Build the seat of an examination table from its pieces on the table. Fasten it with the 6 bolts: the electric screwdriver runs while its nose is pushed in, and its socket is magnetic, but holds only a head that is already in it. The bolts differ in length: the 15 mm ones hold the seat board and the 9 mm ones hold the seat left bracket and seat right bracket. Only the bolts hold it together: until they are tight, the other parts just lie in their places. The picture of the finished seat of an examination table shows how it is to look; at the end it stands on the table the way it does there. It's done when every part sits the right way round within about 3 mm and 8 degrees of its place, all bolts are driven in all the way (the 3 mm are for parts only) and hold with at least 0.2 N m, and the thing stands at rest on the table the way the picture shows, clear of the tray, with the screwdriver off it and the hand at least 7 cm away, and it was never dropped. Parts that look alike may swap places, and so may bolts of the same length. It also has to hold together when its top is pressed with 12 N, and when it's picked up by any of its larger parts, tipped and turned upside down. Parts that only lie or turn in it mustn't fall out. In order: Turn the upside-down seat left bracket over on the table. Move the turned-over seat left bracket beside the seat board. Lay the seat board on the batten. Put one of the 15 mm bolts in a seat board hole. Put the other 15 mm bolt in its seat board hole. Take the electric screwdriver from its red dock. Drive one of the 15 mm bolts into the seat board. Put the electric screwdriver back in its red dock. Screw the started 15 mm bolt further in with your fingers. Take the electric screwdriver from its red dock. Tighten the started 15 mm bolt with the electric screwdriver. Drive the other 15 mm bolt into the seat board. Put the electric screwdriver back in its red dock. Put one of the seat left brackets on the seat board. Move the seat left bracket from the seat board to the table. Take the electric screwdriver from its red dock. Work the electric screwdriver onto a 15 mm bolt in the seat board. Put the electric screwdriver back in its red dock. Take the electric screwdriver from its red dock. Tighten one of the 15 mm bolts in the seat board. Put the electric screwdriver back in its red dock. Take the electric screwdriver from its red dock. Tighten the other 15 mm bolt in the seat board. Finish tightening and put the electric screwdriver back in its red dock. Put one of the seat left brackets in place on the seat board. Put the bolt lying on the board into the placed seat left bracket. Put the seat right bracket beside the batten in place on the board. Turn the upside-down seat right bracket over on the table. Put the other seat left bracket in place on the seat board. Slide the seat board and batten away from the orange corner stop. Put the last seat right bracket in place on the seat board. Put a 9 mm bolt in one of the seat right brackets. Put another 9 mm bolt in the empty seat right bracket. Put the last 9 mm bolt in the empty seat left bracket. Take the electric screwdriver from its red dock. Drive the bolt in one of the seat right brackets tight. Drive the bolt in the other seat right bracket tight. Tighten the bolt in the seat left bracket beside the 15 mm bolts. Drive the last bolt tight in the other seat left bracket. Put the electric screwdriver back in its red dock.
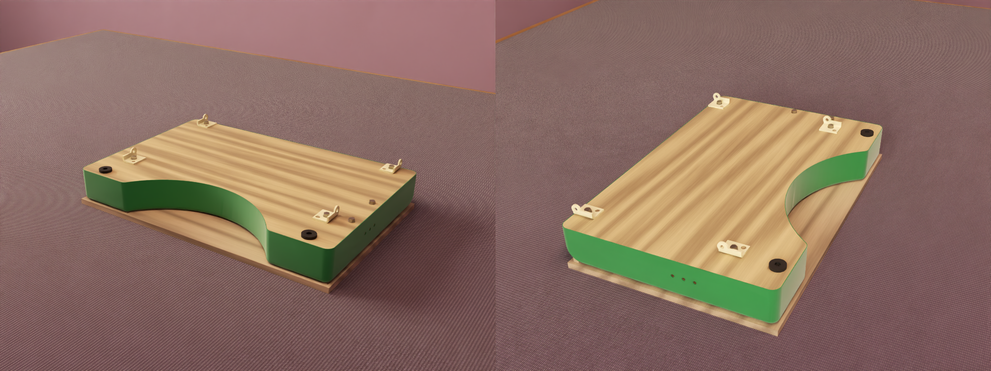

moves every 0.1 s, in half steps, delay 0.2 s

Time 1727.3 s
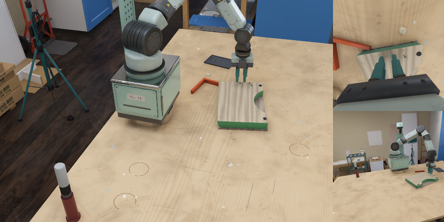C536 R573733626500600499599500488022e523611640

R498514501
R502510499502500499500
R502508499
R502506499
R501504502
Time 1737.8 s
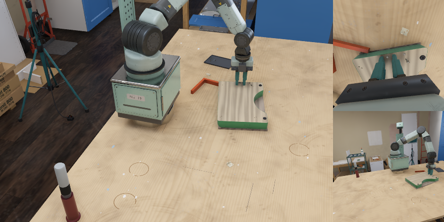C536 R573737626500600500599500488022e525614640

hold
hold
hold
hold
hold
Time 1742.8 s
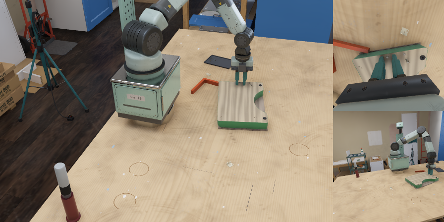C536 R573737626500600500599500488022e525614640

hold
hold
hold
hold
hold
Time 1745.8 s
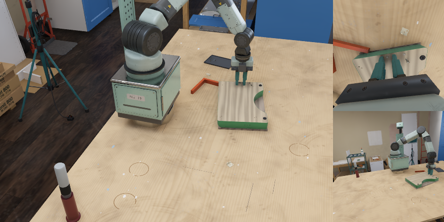C536 R573737626500600500599500488022e525614640

hold
hold
hold
R500500500500500500500
hold
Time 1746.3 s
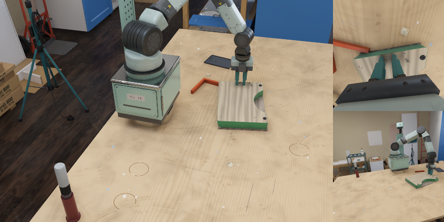C536 R573737626500600500599500488021e525614640

hold
hold
hold
hold
hold
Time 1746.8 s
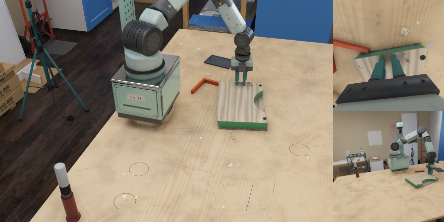C536 R573737626500600500599500488022e525614640

hold
hold
hold
hold
hold
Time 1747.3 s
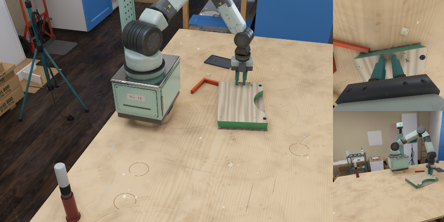C536 R573737626500600500599500488022e525614640

hold
hold
hold
hold
hold
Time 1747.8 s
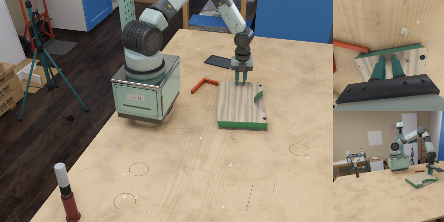C536 R573737626500600500599500488022e525614640

hold
hold
hold
hold
hold
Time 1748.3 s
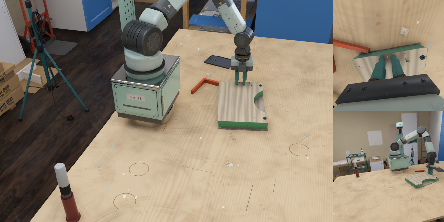C536 R573737626500600500599500488022e525614640

hold
hold
hold
hold
hold
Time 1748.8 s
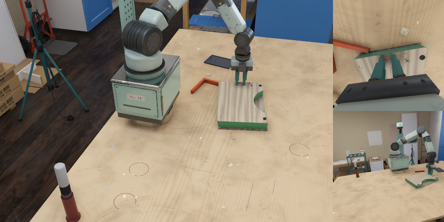C536 R573737626500600500599500488022e525614640

hold
hold
hold
hold
hold
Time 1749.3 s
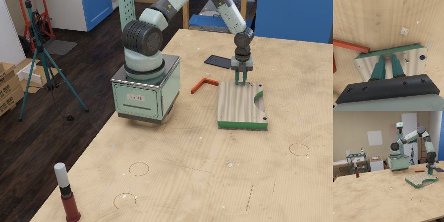C536 R573737626500600500599500488022e525614640

hold
hold
hold
hold
hold
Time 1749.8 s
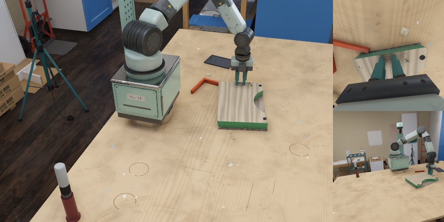C536 R573737626500600500599500488022e525614640

hold
hold
hold
hold
hold
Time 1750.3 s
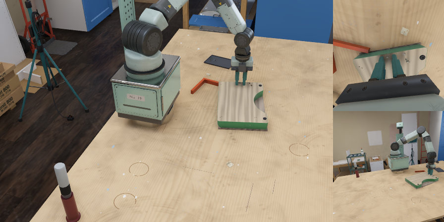C536 R573737626500600500599500488022e525614640

hold
hold
hold
hold
hold
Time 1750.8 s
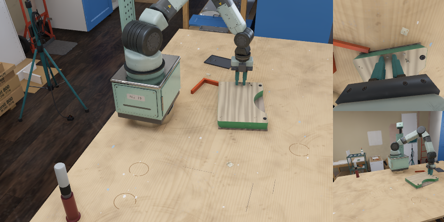C536 R573737626500600500599500488022e525614640

hold
hold
hold
hold
hold
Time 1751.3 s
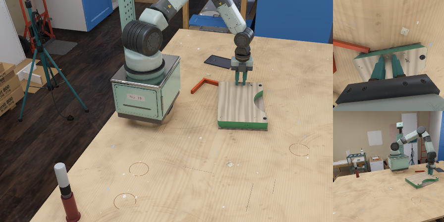C536 R573737626500600500599500488022e525614640

hold
hold
hold
hold
hold
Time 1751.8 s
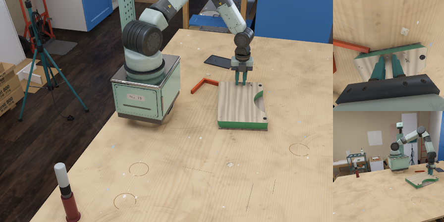C536 R573737626500600500599500488022e525614640

hold
hold
hold
hold
hold
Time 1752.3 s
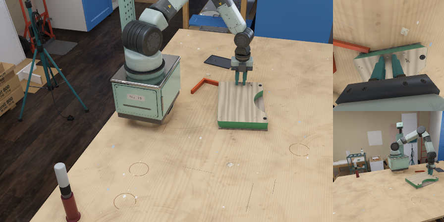C536 R573737626500600500599500488022e525614640

hold
hold
hold
hold
hold
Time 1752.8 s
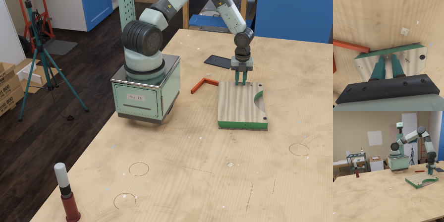C536 R573737626500600500599500488022e525614640

hold
hold
hold
hold
hold
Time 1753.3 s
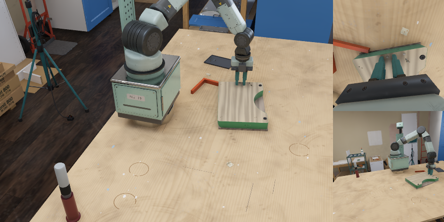C536 R573737626500600500599500488022e525614640

hold
hold
hold
hold
hold
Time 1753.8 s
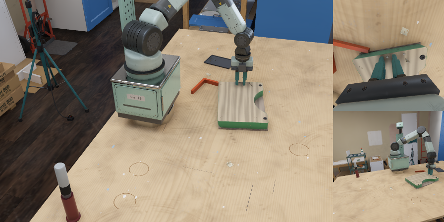C536 R573737626500600500599500488022e525614640

hold
hold
hold
hold
hold
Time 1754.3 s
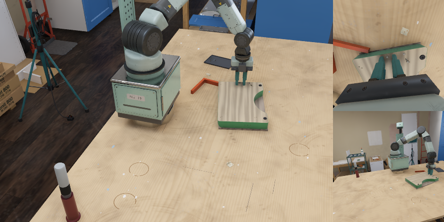C536 R573737626500600500599500488022e525614640

hold
hold
hold
hold
hold
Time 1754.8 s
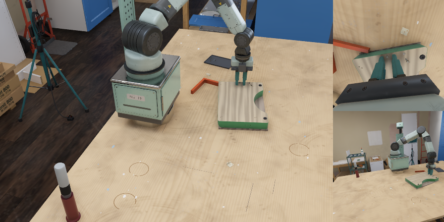C536 R573737626500600500599500488022e525614640

hold
hold
hold
hold
hold
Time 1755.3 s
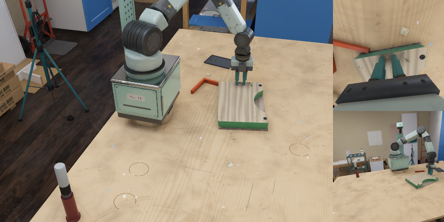C536 R573737626500600500599500488022e525614640

hold
hold
hold
hold
hold
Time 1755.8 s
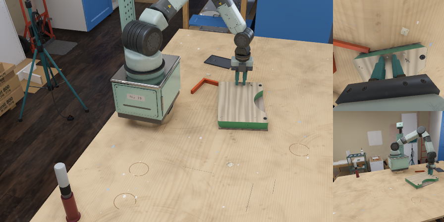C536 R573737626500600500599500488022e525614640

hold
hold
hold
hold
hold
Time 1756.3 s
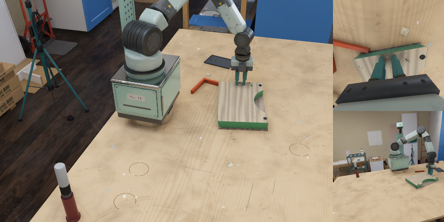C536 R573737626500600500599500488022e525614640

hold
hold
R500498500
R500496500
R500494500
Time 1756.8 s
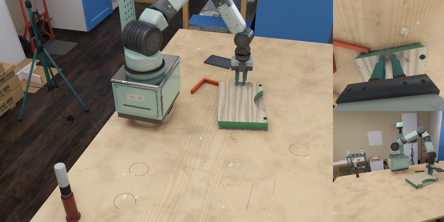C536 R573737626500600500599500488022e525614640

hold
R500496500
R500496500
hold
hold
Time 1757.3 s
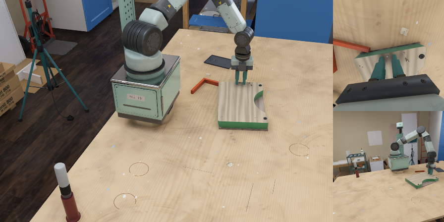C536 R573736626500600500599500488022e524613640

hold
hold
hold
hold
hold
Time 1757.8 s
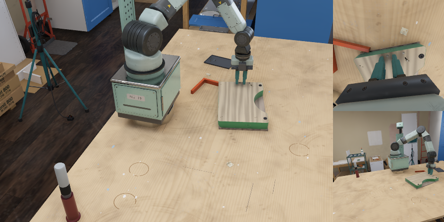C536 R573736626500600500599500488022e524613640

hold
hold
hold
hold
hold
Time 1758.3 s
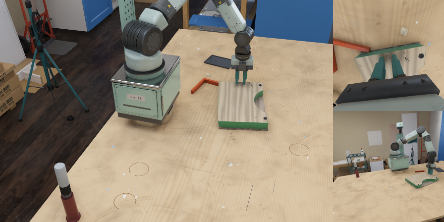C536 R573736626500600500599500488022e524613640

hold
hold
hold
hold
hold
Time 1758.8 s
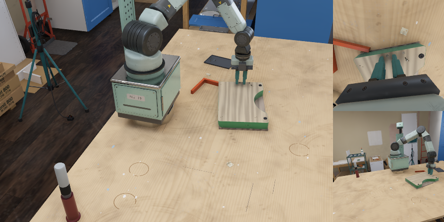C536 R573736626500600500599500488022e524613640

hold
hold
hold
hold
hold
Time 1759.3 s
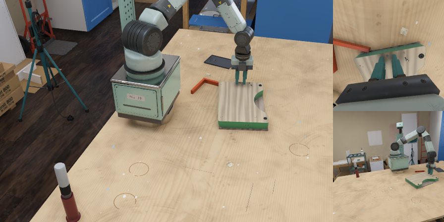C536 R573736626500600500599500488022e524613640

hold
hold
hold
hold
hold
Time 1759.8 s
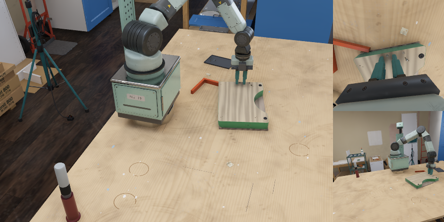C536 R573736626500600500599500488022e524613640

hold
hold
hold
hold
hold
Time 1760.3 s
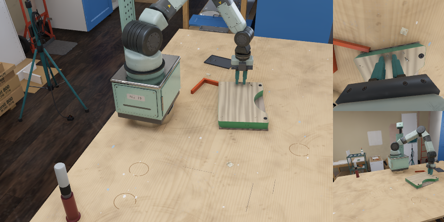C536 R573736626500600500599500488022e524613640

hold
hold
hold
hold
hold
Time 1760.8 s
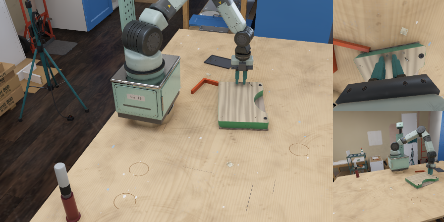C536 R573736626500600500599500488022e524613640

hold
hold
hold
hold
hold
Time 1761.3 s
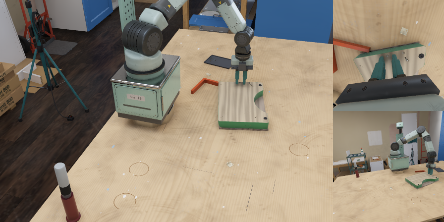C536 R573736626500600500599500488022e524613640

hold
hold
hold
hold
hold
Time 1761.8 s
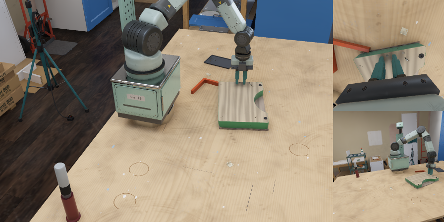C536 R573736626500600500599500488022e524613640

hold
hold
hold
hold
hold
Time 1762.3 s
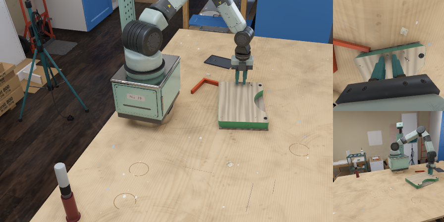C536 R573736626500600500599500488022e524613640

hold
hold
hold
hold
hold
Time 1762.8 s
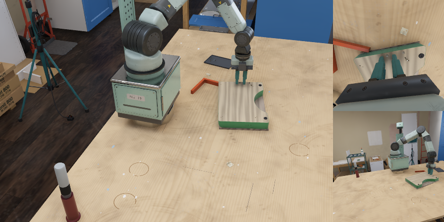C536 R573736626500600500599500488022e524613640

hold
hold
hold
hold
hold
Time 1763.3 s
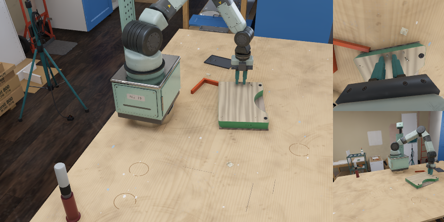C536 R573736626500600500599500488022e524613640

hold
hold
hold
hold
hold
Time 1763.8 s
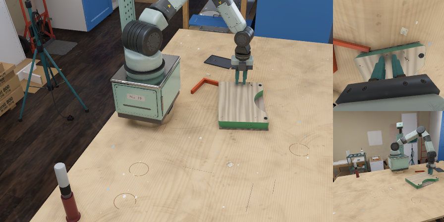C536 R573736626500600500599500488022e524613640

hold
hold
hold
hold
hold
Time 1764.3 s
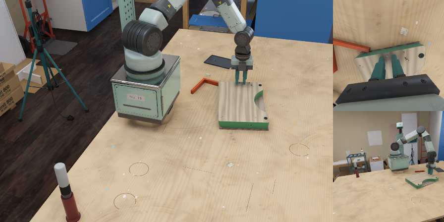C536 R573736626500600500599500488022e524613640

hold
hold
hold
hold
hold
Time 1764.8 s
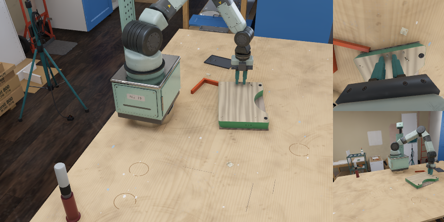C536 R573736626500600500599500488022e524613640

hold
hold
hold
hold
hold
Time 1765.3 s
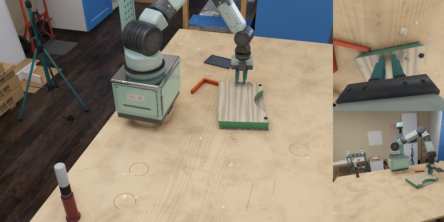C536 R573736626500600500599500488022e524613640

hold
hold
hold
hold
hold
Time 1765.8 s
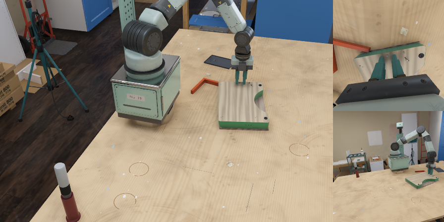C536 R573736626500600500599500488022e524613640

hold
hold
hold
hold
hold
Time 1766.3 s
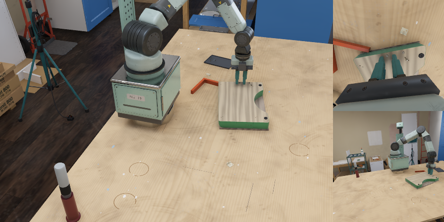C536 R573736626500600500599500488022e524613640

hold
hold
hold
hold
hold
